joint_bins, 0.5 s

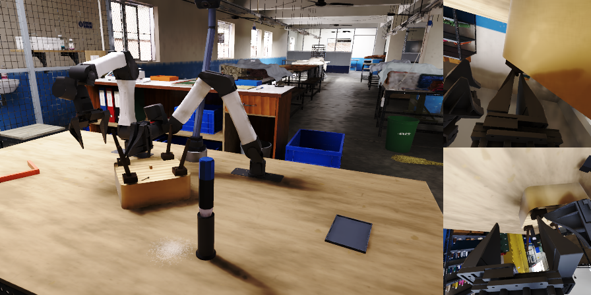R joints 4 -4 107 58 58 -50, 358 -216 901, 24 54 -80, -87 48 6, 74. L joints 76 25 119 -39 162 16, 323 -96 865, 100 -6 -8, 5 100 -4, 11. Camera 1135 604 1220, -88 -37 -30, -39 92 2

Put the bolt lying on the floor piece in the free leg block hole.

128 128 128 128 128 128 253 133 125 128 135 132 129 37
